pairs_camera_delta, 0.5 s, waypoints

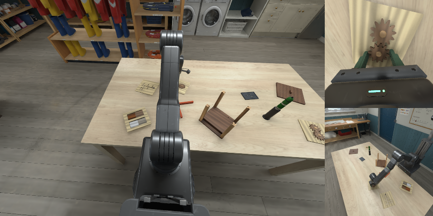R 120 -218 1060, 0 59 81, -20 79 -58, 62. Base. Camera 743, 0 -59 -81

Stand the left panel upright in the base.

position x=+53 y=+7 z=-136 rotation rx=-11.4 ry=+15.1 rz=-3.7 grip=-15 | base forward=+0 left=+0 turn_left=+0.0
